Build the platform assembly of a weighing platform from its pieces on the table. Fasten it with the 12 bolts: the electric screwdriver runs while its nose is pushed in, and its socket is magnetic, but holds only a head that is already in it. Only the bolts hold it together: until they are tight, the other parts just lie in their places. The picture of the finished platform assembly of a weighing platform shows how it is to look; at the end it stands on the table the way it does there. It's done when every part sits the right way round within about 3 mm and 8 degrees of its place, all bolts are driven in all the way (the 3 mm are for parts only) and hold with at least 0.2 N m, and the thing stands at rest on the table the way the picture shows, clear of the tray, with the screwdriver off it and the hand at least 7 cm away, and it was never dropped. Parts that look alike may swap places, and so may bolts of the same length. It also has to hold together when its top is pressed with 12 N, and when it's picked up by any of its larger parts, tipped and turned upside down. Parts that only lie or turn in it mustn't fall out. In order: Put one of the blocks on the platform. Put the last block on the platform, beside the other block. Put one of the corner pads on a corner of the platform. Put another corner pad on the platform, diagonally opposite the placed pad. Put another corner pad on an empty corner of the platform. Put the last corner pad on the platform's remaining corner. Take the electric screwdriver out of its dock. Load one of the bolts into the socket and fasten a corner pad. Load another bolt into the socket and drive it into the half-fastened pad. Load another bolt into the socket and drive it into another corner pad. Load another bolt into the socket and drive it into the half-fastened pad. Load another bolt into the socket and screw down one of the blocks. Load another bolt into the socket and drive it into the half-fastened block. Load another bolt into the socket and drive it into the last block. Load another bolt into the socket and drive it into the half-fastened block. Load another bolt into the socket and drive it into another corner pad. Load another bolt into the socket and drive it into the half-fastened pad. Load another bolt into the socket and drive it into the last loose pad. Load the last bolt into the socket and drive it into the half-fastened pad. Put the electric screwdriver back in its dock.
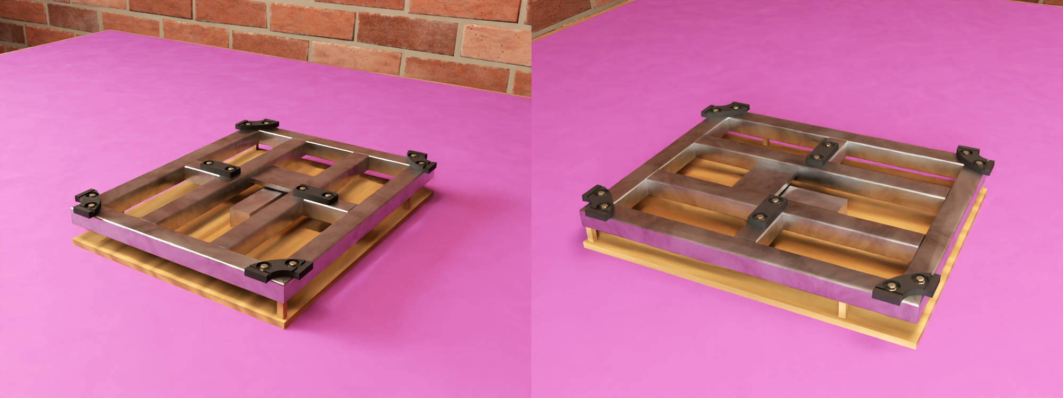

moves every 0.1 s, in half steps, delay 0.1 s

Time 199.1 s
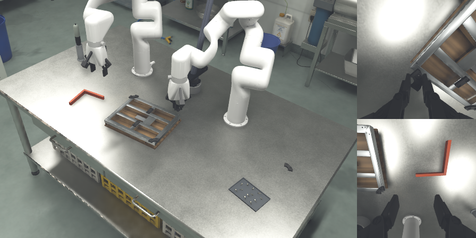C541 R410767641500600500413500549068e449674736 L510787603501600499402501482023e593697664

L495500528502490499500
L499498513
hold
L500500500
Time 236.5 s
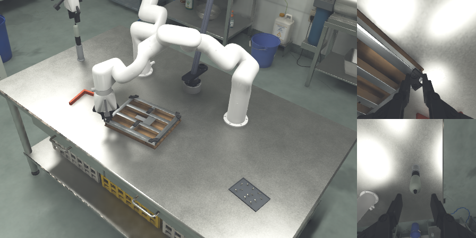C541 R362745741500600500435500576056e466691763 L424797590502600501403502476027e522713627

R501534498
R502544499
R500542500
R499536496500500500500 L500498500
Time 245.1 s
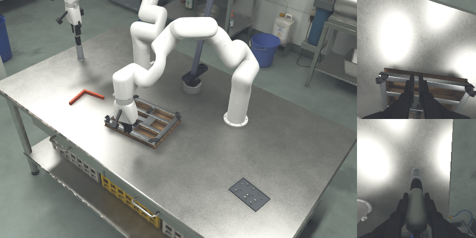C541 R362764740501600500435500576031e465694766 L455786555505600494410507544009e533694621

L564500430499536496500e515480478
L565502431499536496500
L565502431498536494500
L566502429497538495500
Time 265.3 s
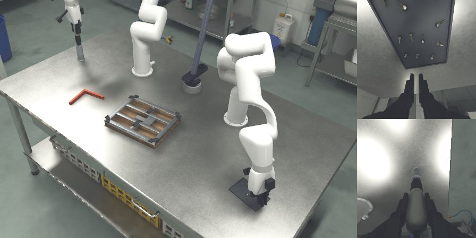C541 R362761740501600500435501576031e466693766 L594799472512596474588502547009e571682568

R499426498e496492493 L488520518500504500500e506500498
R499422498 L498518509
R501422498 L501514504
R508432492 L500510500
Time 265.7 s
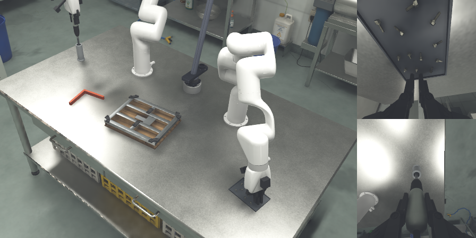C541 R362745740501600500435501576031e465691764 L592804476512596473590501544009e572681568

R514442482 L500508500
R527462462 L500508500
R543482441e521504501
R555496432500498500500 L500504500
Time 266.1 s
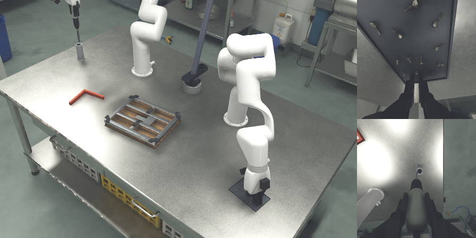C541 R365733735501600500435500576031e467689761 L592805476512596473590501544009e572682567

R557496427
R559496425e522510505
R557496427
R556496428499498498500
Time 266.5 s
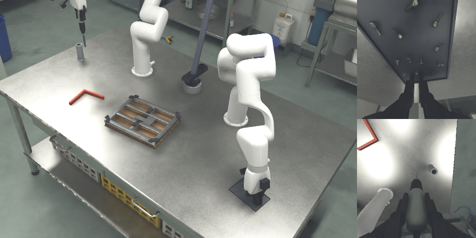C541 R378732720500600500434500575031e472691762 L592805476512596473590501544009e572682567

R556496423
R556500423e504504501
R555500419
R555500424
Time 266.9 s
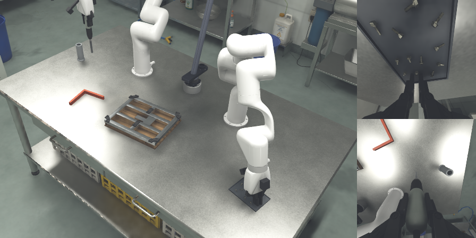C541 R390732703501600500434500575031e475692762 L592805476512596473590501544009e572682567

R557500425500498500500
R556498428e492496500
R554498428498498501500
R555500424
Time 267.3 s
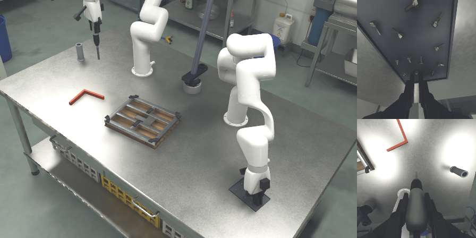C541 R402732687500600501433500574031e474691761 L592805476512596473590501544009e572682567

R555504424499498498500
R553504426
R557504425
R556504423500498500500
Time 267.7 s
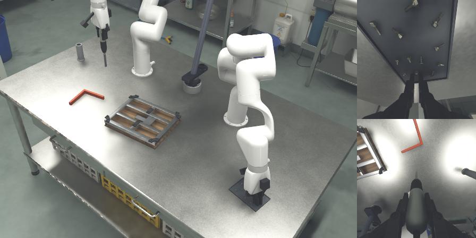C541 R414733671501600500432500574031e472687758 L592805476512596473590501544009e572682567

R555504426e478476473
R556504423
R555504426
R556506423498498501500
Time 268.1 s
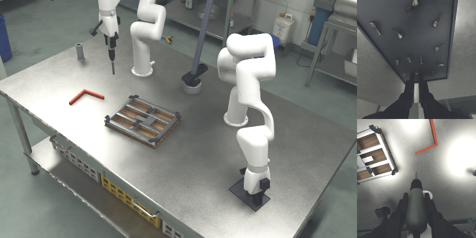C541 R427735654501600501432500573031e468682751 L592805476512596473590501544009e572682567

R553508426
R554506428
R558504429500498500500
R557502427
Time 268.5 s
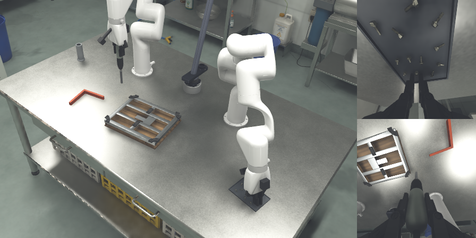C541 R439737638500600500431500572031e465676741 L592805476512596473590501544009e572682567

R556504423
R556504423
R555504426498498501500
R556504423
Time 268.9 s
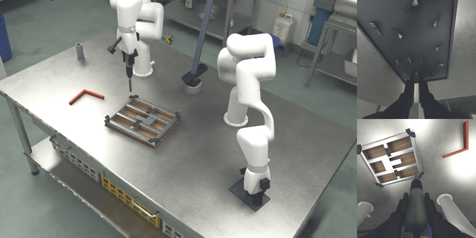C541 R452738622500600501430500572031e463671727 L592805476512596473590501544009e572682567

R556504423
R556506423500498500500
R556508423
R553512426
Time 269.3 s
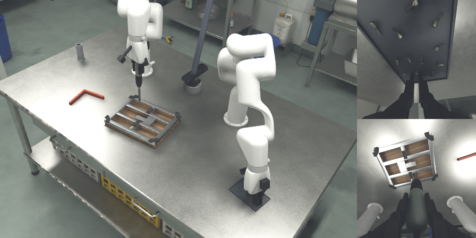C541 R465739605500600500429500571031e461669711 L592805476512596473590501544009e572682567

R555510426498498499500
R552510431
R549506434
R536506449
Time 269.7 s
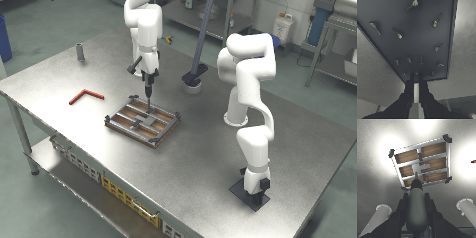C541 R477742589501600500429500570031e460671694 L592805476512596474590501544009e572682567

R521504470
R509500485500500500500
hold
hold
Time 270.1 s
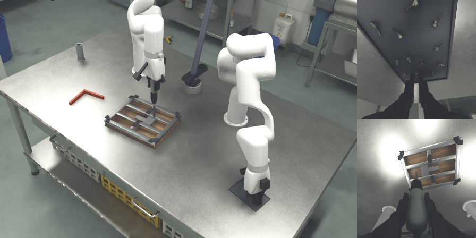C541 R482743581501600500429500570031e460674685 L592805476512596474590501544009e572682567

hold
R498498501
hold
L500506500
hold
L501508502
L501508502500502500495
hold
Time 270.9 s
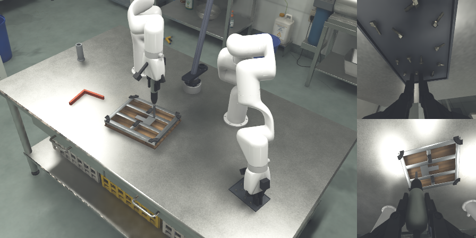C541 R482743581501600500429500570031e460674685 L592805476512596473590501544009e572682567

hold
L496508501500500500500
hold
hold
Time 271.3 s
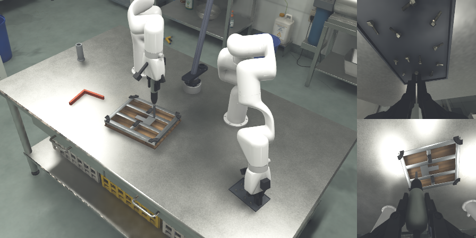C541 R482743581501600500429500570031e460674685 L593806476512596473590501544002e572682567

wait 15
L496504501
L497502503
L495492503
L495478505502500501500
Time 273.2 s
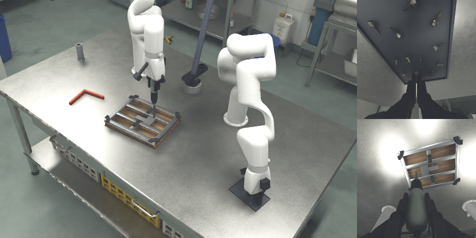C541 R482743581501600500429500570031e460674685 L592806476512596473590501544002e572682567

L487468514505498505500
L471470532511496512500
L451478550517496516500
L439478561520494522500
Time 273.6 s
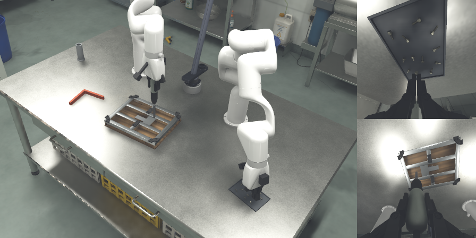C541 R482743581501600500429500570031e460674685 L589800480508597478589503545002e574678573

L431480568525494524500
L432484573527492524500
L432488571527492524500
L431492570526492522500
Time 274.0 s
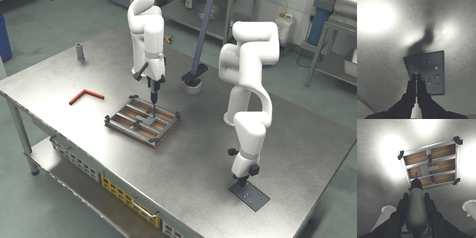C541 R482743581501600500429500570031e460674685 L575796494492599494586510550002e579674582

L432494571528492522500
L426494573529494523500
L426496571529494523500
L425496569528494522500
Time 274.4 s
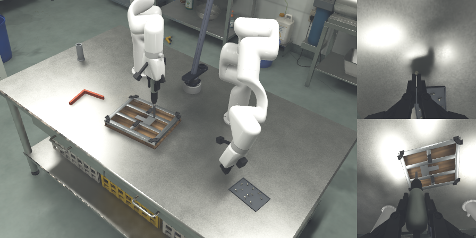C541 R482743581501600500429500570031e460674685 L560795510476596512581513557002e580672586

L427500571530494521500
L429504570530494521500
L432506571530494521500
L430502574530494521500
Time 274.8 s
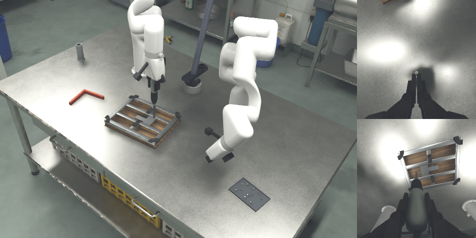C541 R482743581501600500429500570031e460674685 L544795525461587530576512564002e579673586

L430502572530494521500
L430508572530496519500
L430512574532496519500
L430514572532496519500
